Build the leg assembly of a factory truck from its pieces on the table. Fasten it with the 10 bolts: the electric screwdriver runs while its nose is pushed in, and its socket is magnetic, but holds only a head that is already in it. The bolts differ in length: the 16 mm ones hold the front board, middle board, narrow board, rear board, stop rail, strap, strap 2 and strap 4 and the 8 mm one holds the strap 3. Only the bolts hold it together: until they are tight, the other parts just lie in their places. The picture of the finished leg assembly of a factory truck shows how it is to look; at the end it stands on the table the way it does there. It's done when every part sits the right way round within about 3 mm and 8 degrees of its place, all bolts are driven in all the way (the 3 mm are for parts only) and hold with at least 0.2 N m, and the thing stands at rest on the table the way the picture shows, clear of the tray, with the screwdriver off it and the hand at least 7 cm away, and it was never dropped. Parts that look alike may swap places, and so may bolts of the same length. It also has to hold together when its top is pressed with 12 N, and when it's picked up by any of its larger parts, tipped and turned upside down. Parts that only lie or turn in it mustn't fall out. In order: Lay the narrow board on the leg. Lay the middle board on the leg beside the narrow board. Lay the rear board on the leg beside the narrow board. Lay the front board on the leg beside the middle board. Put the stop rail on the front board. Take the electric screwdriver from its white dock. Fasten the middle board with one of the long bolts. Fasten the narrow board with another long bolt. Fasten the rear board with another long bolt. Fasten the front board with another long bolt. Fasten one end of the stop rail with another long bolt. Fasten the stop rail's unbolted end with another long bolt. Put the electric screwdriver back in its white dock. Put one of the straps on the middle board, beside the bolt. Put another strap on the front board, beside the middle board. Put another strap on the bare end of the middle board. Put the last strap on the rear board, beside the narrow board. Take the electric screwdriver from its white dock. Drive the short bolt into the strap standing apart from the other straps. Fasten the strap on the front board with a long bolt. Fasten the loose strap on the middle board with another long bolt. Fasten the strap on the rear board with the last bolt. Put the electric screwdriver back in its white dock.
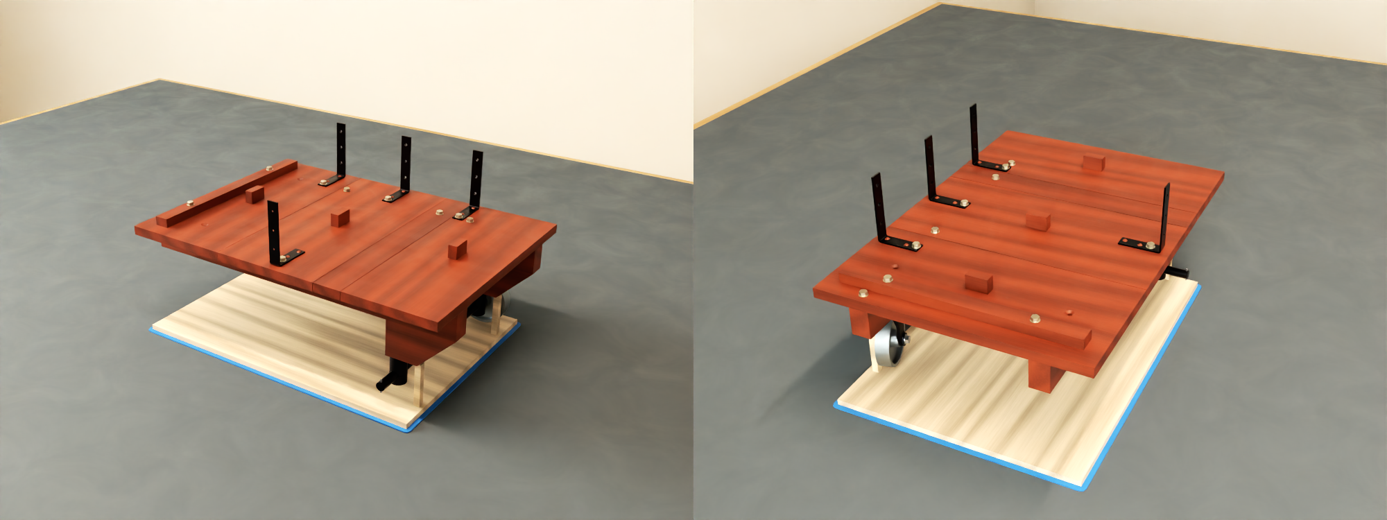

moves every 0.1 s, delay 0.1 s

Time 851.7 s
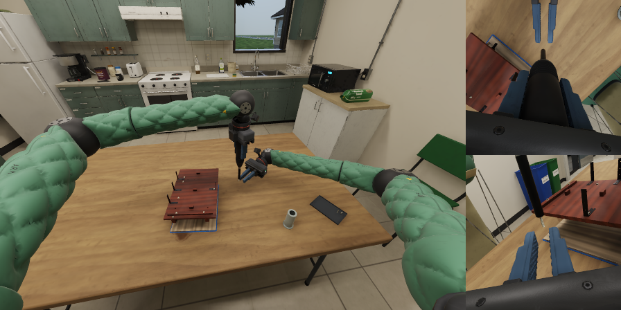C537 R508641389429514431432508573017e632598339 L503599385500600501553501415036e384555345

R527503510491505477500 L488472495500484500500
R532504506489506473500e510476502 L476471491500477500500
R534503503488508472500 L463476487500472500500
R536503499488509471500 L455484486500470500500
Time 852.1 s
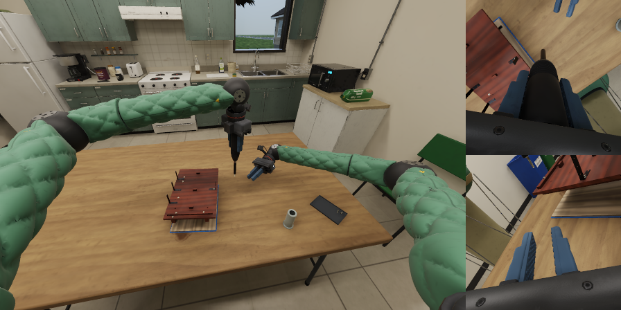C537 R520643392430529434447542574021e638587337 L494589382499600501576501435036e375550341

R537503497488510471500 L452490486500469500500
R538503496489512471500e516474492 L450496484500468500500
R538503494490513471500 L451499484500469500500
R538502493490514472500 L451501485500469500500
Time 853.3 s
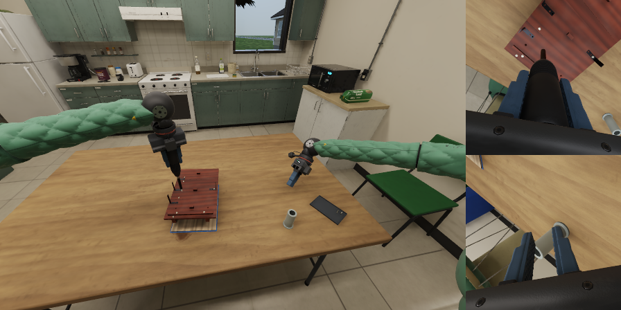C537 R568647384451575455568565535022e666560313 L437599367499600500580500560036e328555304

R538503490494524478500 L483529494500479500500
R537500490495524478500 L493522497500487500500
R537504488496525478500 L497520497
R536502489498526480505 L499508499
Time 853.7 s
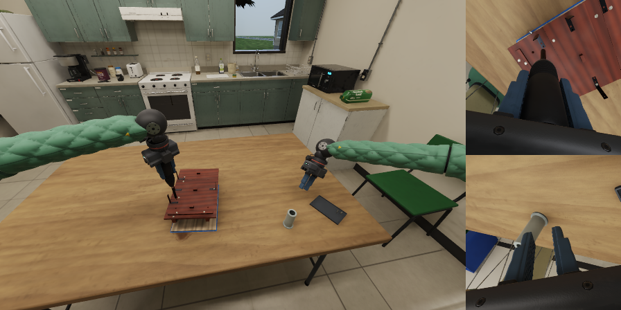C537 R584649380462585464591541501022e673557302 L432610365499600499565501576036e324560300

R537502488498527481503
R538502488499528481500
R537503488500528482500
R537505489501529483500
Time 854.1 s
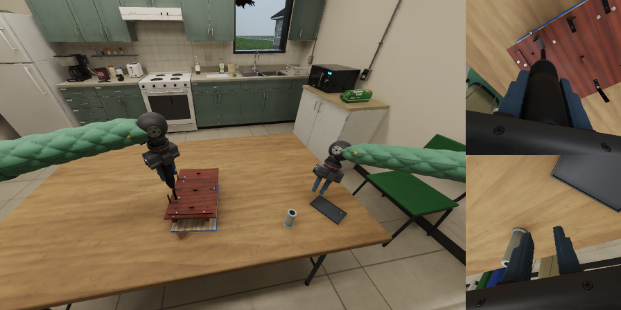C537 R600651376474593476592516463025e679556288 L432611365499600500566501575036e324560300

R536506489501529485500
R536508490502530485500
R535510489504530486500
R531514490505529487500
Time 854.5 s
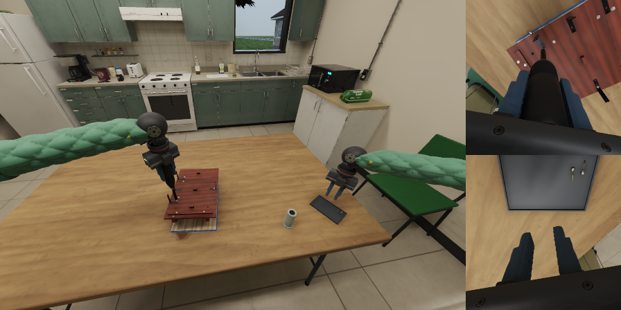C537 R615655372486598487569500428025e683557276 L432611366499600500566501575036e324560300

R529518490505529488500
R522521493506527490500
R514522496506523492500
R506520498504515495500
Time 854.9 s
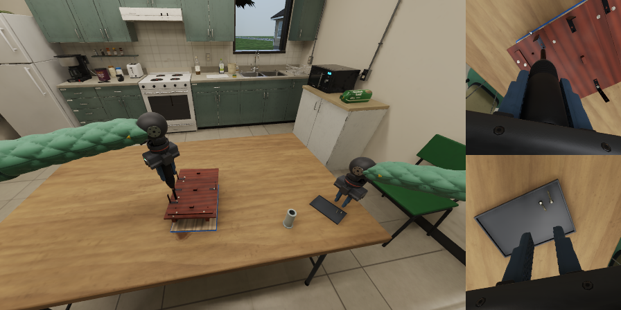C537 R624664370498600498537499407025e685559270 L432611366499600500566501575036e324560300

R502516499502508497500
R500508499
hold
hold
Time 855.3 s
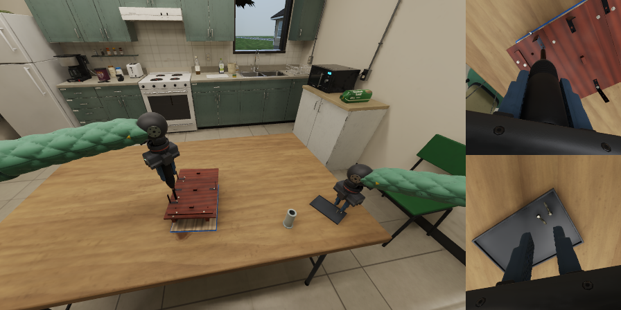C537 R625669369500600500530500405025e685559271 L432611366499600499566501575036e324560300

R499498499
hold
hold
hold
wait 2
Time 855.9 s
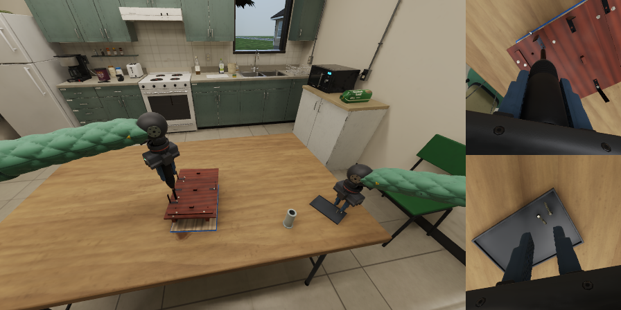C537 R625669369500600500530500405025e685559271 L432611366499600500566501575036e324560300

hold
hold
hold
hold
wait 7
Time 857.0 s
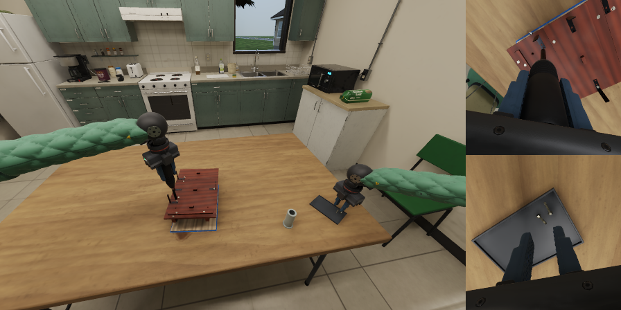C537 R625669369500600500530500405025e685559271 L432611366499600500566501575036e324560300

hold
hold
hold
hold
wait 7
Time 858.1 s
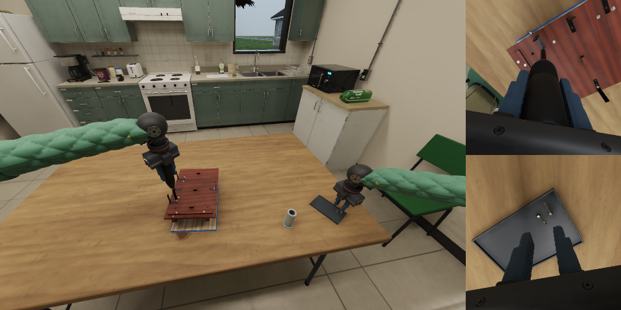C537 R625669369500600500531500405025e685559271 L432611366499600500566501575036e324560300

hold
hold
hold
hold
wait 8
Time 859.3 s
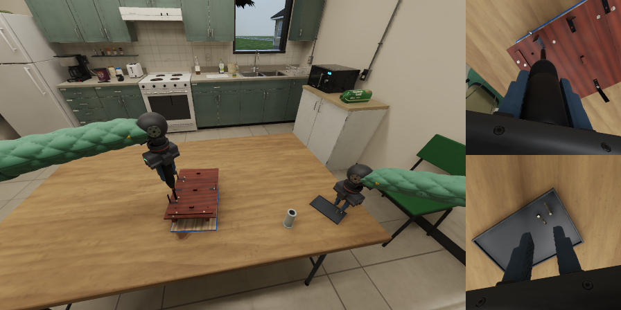C537 R625669369500600500531500405025e685559271 L432611366499600500566501575036e324560300

hold
hold
hold
hold
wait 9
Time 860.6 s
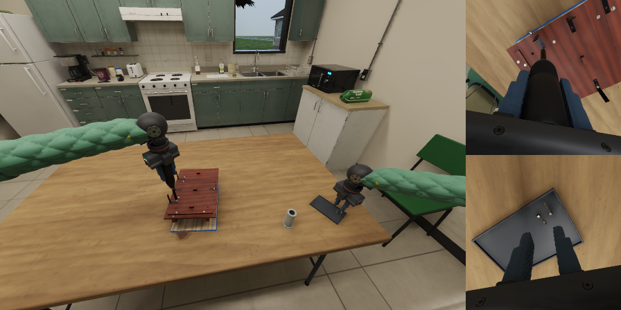C537 R625669369500600500530500405025e685559271 L432611366499600500566501575036e324560300

hold
hold
hold
hold
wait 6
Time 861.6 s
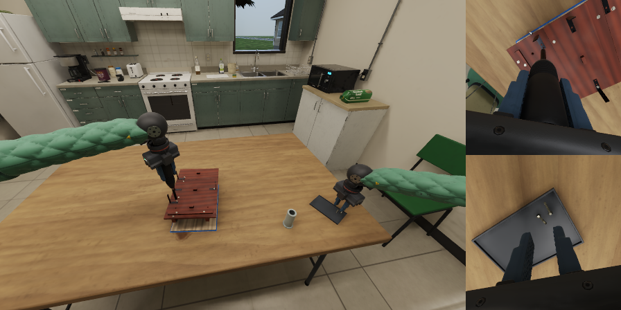C537 R625669369500600500530500405025e685559271 L432611366499600500566501575036e324560300

hold
hold
hold
hold
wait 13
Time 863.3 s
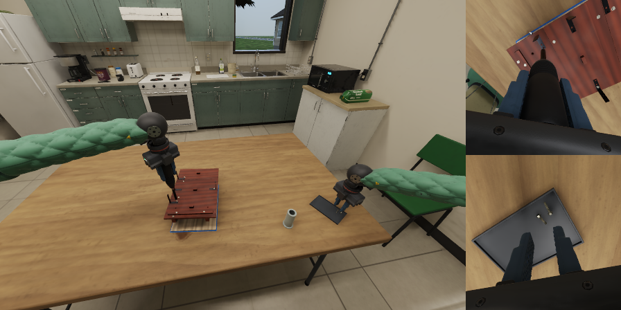C537 R625669369500600500531500405025e685559271 L432611366499600500566501575036e324560300

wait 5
R499499499500497500500 L499500499
R500499499500492500500 L499502500
R500500499500487500500 L499503500
R500500500500483500500 L499503500
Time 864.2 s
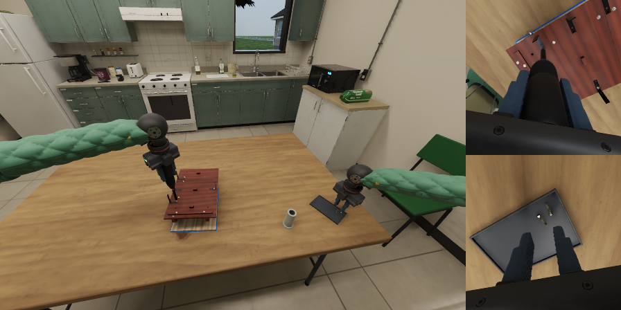C537 R625670369500600500540499408025e684559272 L432613366499600499566501575036e324561300

R499500500500481500500 L499502499
R500500499500480500500 L499502498
R500501499501481500500 L499503498
R500501499501480500500 L499504498
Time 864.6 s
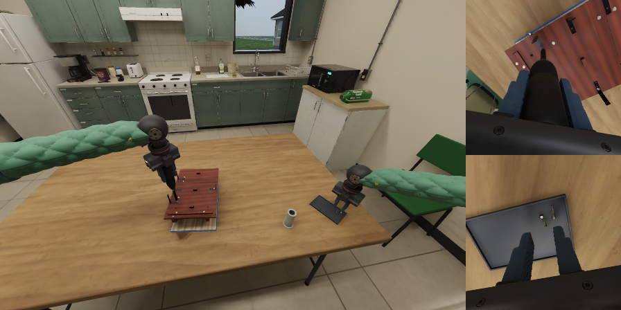C537 R625671369500600500564500423025e684559272 L432614366499600500566501575036e324562300

R499501500500480500500 L499503499
R499501500500480500500 L499503500500500500500
R500501500500480500500 L498501499
R501500499500480500500
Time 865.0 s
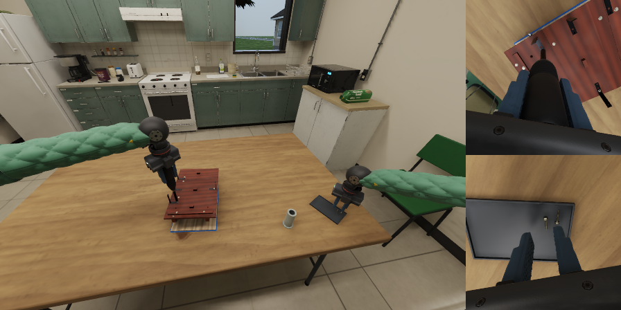C537 R625672370500600500583500445025e684559272 L432615366499600499566501575036e324562300

R500500499500480500500 L499497497
R500500499500481500500 L501497497
R500501499500481500500e497498510 L501498499
R500501499500481500500 L500498501
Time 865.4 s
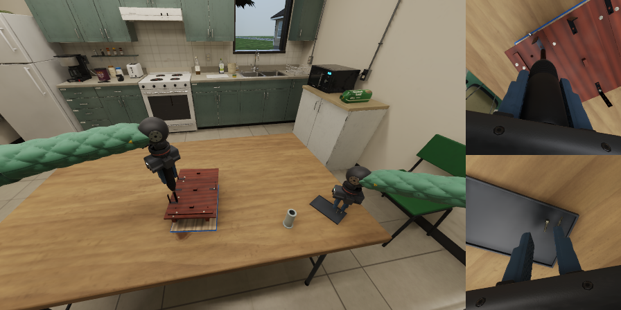C537 R626673370500600500596500471025e684560273 L432616366499600500566501575036e324563300

R499501500501480500500 L499498500
R499501500501480500500 L499498498
R500500499500480500500
R500500499500481500500 L499497498
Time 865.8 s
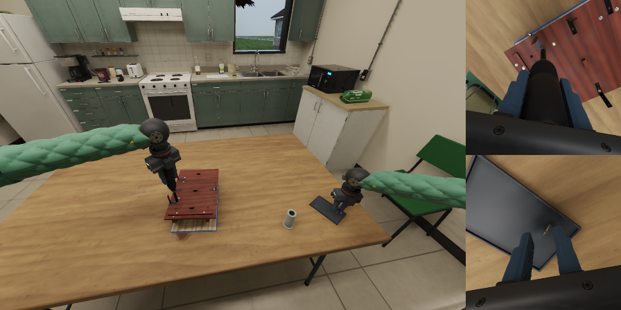C537 R626675370500600500600500500025e684560274 L432616366499600500566501575036e324563300

R500501499500481500500
R500501499500480500500
R500501499500480500500 L499498499
R499500500500481500500
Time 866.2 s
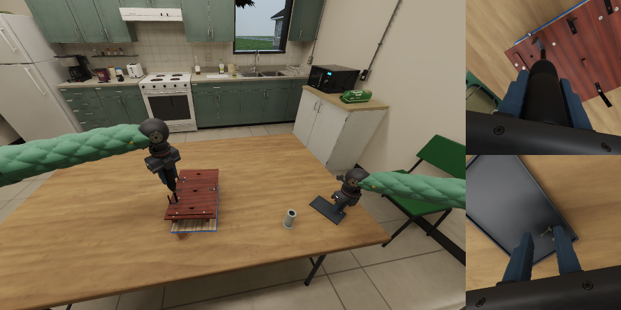C537 R626676370500600500596500528025e684560274 L432616366499600500566501575036e324563300

R499501500500480500500
R500501500500480500500
R500502499501482500500
R500503499501484500500e497499511
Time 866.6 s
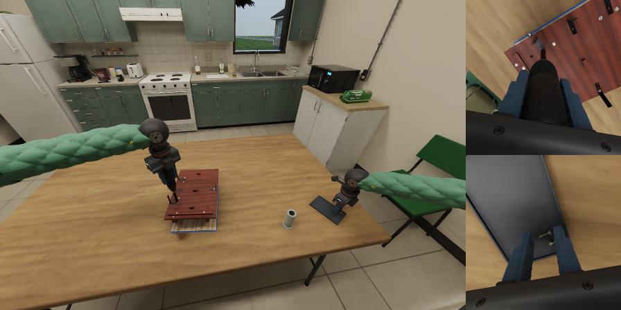C537 R626677370500600500584500554025e683561275 L432616366499600500566501575036e324563300

R499505499500488500500 Le503506504
R499505500500494500500e496500513
R499504498500498500500
hold
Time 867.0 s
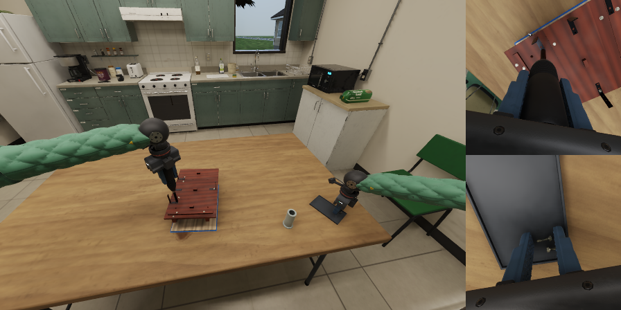C537 R626680370500600500578500563025e683561277 L432617366499600500566501575036e324564300

R500500498
hold
hold
hold
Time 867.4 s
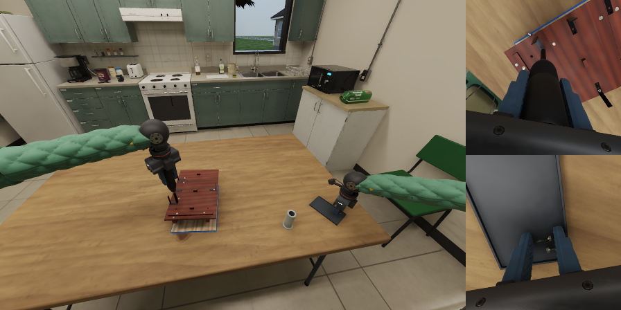C537 R627681370500600500578500563025e683561277 L432617366499600500566501575036e324564300

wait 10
R499499499 L499498498
hold
R499499499500500500491 L499499498
L499499499
L499500499
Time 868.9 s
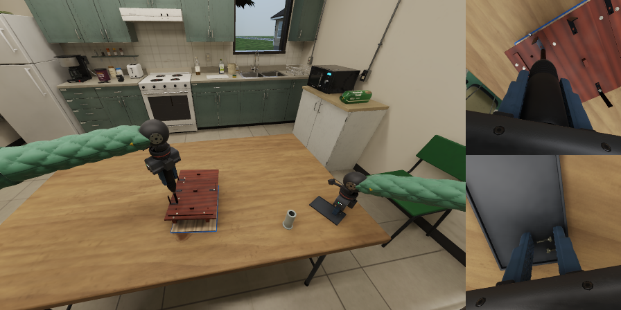C537 R626681370500600500578500563026e683561277 L432618366499600500566501575036e324564300

R499498499 L499500499
R499498499500500500496 L499501499
L499504499
L499506499
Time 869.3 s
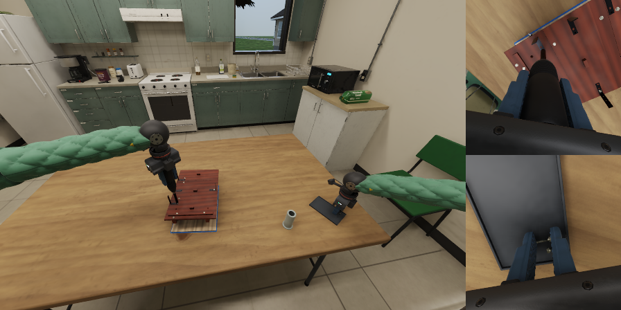C537 R626681371499600500578500563019e683561277 L432618366499600500566501575036e324564300

L499506499
hold
hold
hold
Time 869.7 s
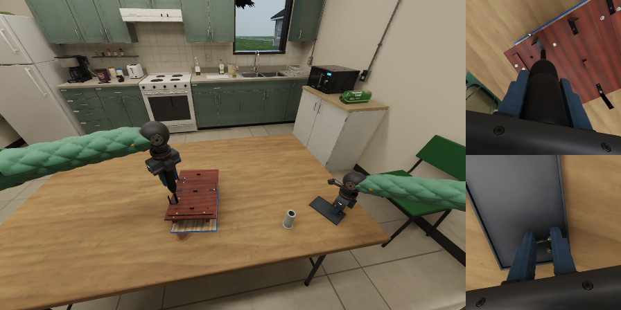C537 R626681371499600500578500563019e683561278 L432619366499600500566501575036e324565300

L499504498
L500504498
hold
L500504499
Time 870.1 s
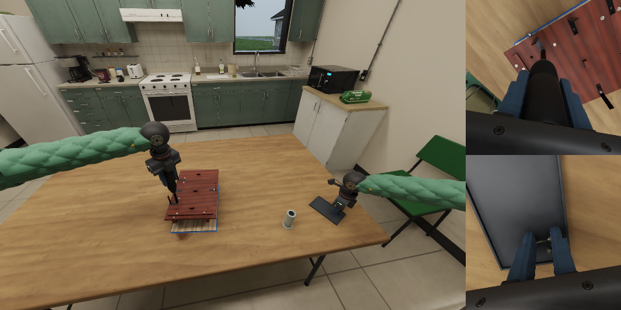C537 R626681371499600500578500563019e683561278 L432619366499600500566501575036e324565300

L499504500
L498505499
hold
hold
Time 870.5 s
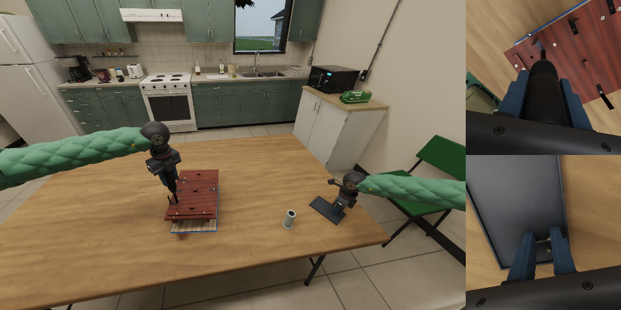C537 R626681371499600500578500563019e683561278 L432619366499600499566501575036e324565300

hold
hold
hold
hold
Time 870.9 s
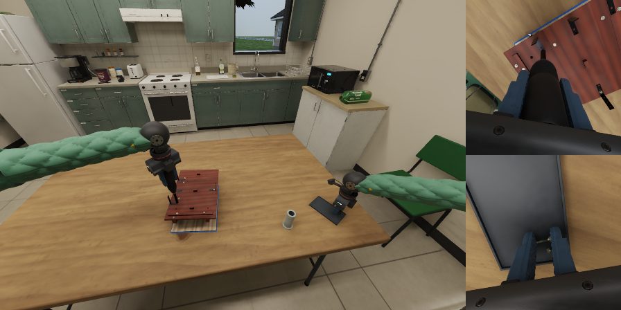C537 R626681371499600500578500563019e683561278 L432619366499600499566501575036e324565300

hold
hold
hold
hold
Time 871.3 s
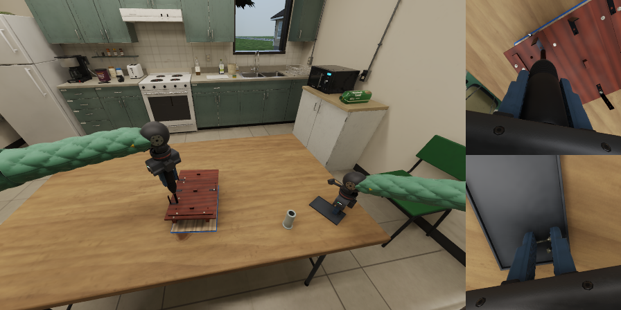C537 R626681371499600500578500563019e683561278 L432619366499600499566501575036e324565300

hold
hold
hold
R497495499
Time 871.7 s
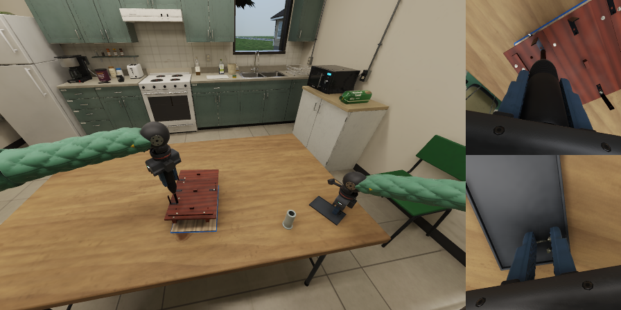C537 R626681371499600500578500563019e683561278 L432619366499600499566501575036e324565300

R495492499 L499503498
R496496498
R497502498 L499503498
hold
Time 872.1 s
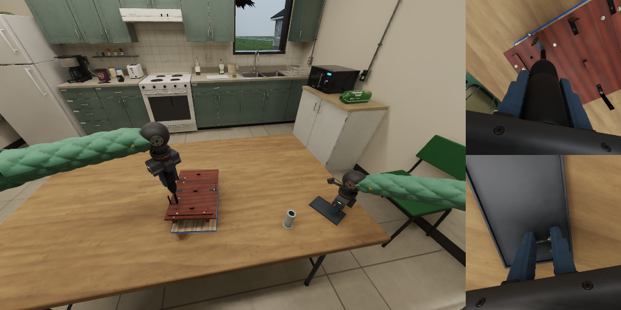C537 R625680370499600500578500563019e683561278 L432620366499600500566500575036e324565300

R499500499500500499514
R499498499500500499507
R499498499 L499503499
hold
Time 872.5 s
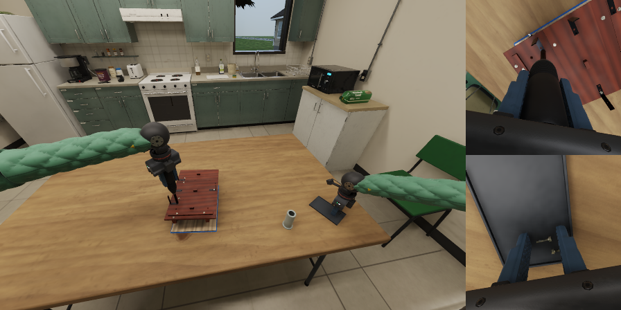C537 R625681370500600500578500563029e682561278 L432620366499600500566501575036e324565300

hold
hold
R499497499
R499492499
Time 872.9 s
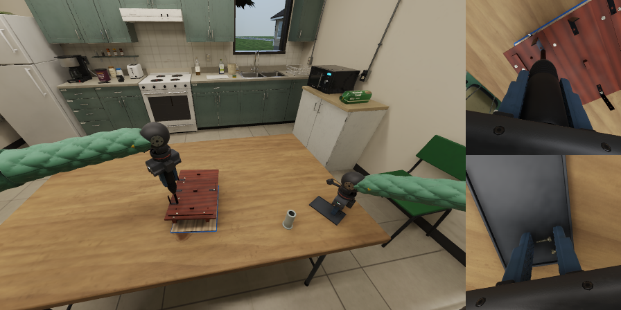C537 R625681370500600500578500563026e682561278 L432620366499600499566501575036e324565300

R500487499500502500500 L499503498
R500488499500508500500
R500492499500515500500
R499494499500522500500
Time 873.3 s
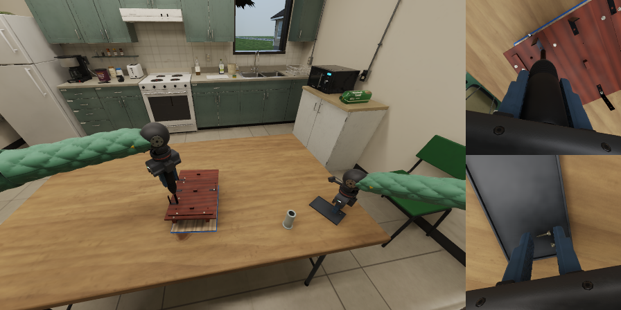C537 R625677370500600500584500554026e683561276 L432620366499600500566500575036e324565300

R499494499500527500500 L499503499
R499494498500530500500
R499495498500531500500
R499495498500531499500 L499503498
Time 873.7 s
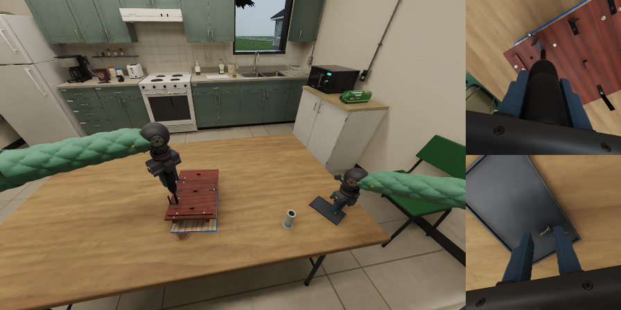C537 R625675370500600500599500515026e683561275 L432620366499600500566501575036e324565300

R498494498500531499500
R499494497500531499500
R499495497501531500500 L499503499
R499495497501530500500
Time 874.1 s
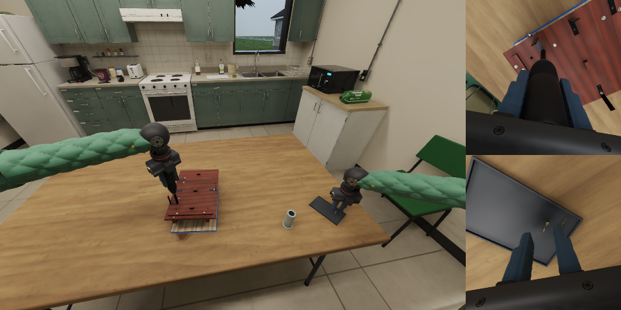C537 R624674370501600500596499471026e684560274 L432620366499600500566501575036e324566300

R499495497500530500500
R500495497500526500500 L499503498
R500496498500521500500
R499496498500515499500
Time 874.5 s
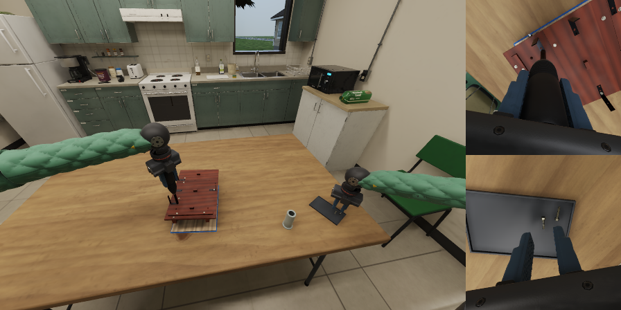C537 R624672369500600500578500437026e684560273 L432620366499600500566501575036e324566300

R499497499500510499500
L500504499
hold
hold
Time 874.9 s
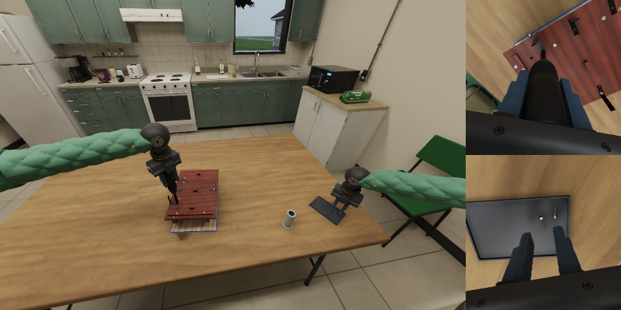C537 R624672369501600500572499430026e684560273 L432620366499600500566501575036e324566300

L499504498
R499498499
hold
hold
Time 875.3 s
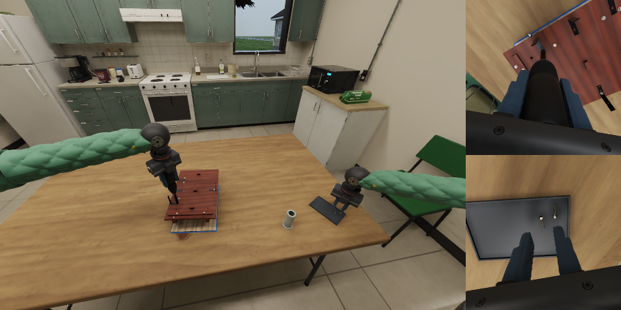C537 R624672369501600500572499431026e684560273 L432620366499600500566501575036e324566300

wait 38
R499499499500500500483
R499503499 L499499499
R499509499500500501500 L499493499
R499514499 L500485499
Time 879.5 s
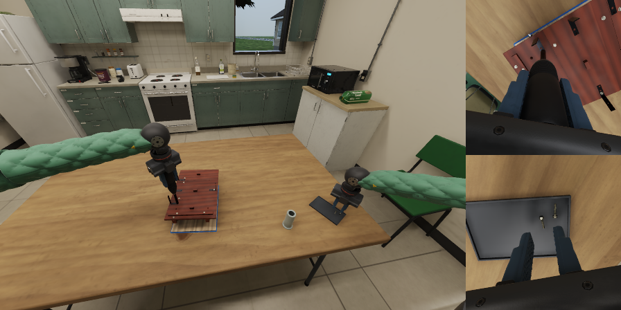C537 R624673369501600500572499431009e684561274 L432619366499600500566501575036e324565300

R499516498e496501514 L502478499
R499513498 L511469501
R499508498 L521466504
L531469509
